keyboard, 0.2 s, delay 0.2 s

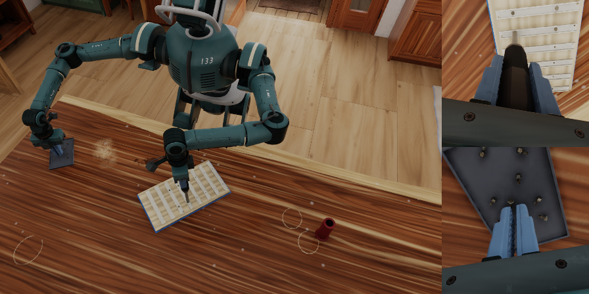R -682 1045 773, 0 100 0, 99 0 12, 5. L -135 907 552, 1 100 -1, -20 1 98, 28. Base. Camera 1072, -1 80 61, 100 1 0

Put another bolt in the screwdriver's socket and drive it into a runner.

R> a1 f4 s1 z2 L> x28
